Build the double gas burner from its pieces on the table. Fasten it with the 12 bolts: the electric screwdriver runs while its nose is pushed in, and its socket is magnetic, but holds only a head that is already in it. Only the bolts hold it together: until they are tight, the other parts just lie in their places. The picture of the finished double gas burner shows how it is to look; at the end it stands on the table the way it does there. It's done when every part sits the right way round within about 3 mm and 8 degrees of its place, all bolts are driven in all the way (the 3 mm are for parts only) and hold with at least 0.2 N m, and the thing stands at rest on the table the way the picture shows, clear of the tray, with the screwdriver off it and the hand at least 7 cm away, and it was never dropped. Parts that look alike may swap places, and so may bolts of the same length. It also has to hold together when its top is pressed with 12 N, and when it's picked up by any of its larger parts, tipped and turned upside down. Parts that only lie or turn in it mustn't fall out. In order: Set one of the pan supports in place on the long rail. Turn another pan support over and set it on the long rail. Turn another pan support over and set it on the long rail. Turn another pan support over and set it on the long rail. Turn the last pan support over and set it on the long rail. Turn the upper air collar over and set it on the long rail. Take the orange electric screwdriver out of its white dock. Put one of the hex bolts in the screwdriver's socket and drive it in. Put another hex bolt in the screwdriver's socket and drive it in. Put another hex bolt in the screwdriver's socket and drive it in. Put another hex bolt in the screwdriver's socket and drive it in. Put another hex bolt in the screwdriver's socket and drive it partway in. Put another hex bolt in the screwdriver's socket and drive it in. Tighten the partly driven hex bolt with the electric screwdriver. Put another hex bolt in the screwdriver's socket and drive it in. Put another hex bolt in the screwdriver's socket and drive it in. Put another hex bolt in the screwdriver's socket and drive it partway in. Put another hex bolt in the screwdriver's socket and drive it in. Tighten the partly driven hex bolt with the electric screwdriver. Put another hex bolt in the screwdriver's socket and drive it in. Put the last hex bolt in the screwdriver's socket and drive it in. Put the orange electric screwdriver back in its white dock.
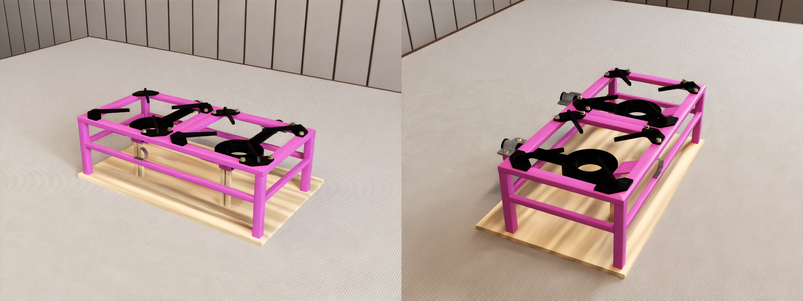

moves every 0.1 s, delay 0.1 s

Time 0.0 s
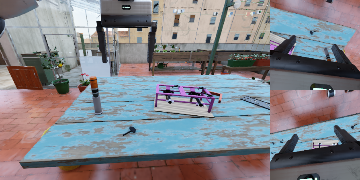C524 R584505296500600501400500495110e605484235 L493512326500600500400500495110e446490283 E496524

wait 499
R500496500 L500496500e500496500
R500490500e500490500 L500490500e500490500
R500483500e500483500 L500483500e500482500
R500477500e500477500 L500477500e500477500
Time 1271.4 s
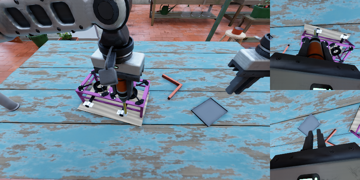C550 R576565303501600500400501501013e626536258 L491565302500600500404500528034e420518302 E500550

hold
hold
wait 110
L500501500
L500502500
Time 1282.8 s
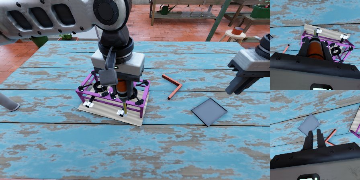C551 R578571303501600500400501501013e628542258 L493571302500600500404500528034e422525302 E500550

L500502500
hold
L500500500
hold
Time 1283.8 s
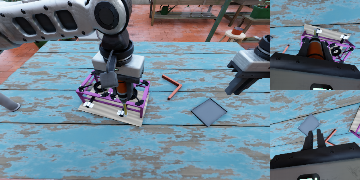C551 R578572303501600500400501501013e628542257 L493572302500600500404500528034e422528302 E500550

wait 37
L500501500
L500503500
L500505500
L500505500
hold
hold
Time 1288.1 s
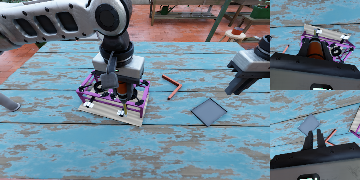C551 R578572303501600500400501501013e628542257 L493573302500600500404500528034e422528302 E500550

hold
L500504500
hold
hold
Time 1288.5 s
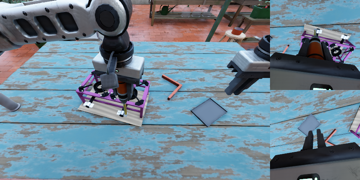C551 R578572303501600500400501501013e628542257 L493573302500600500404500528034e422528302 E500550

hold
hold
hold
hold
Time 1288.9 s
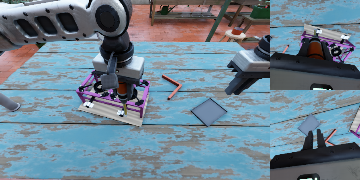C551 R578572303501600500400501501013e628542257 L493573302500600500404500528034e422528302 E500550

hold
hold
L500504500
hold
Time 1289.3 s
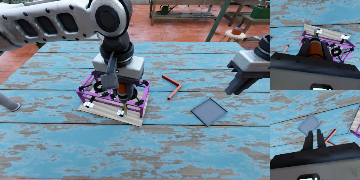C551 R578572303501600500400501501013e628542257 L493573302500600500404500528034e422528302 E500550

hold
hold
hold
L500503501
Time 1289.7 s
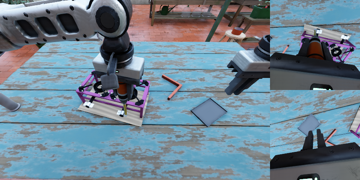C551 R578572303501600500400501501013e628542257 L493574302500600500404500528034e422528303 E500550

hold
hold
hold
L500503500
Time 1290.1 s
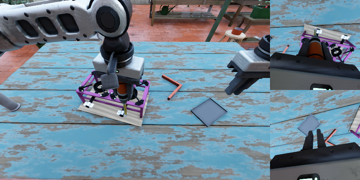C551 R578572303501600500400501501013e628542257 L493574302500600499404500528034e422529303 E500550

L499504500
hold
hold
hold
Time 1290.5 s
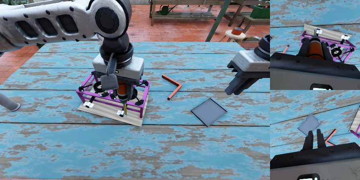C551 R578572303501600500400501501013e628542257 L493574302500600500404500528034e421529302 E500550

hold
L500503500
hold
L500504500
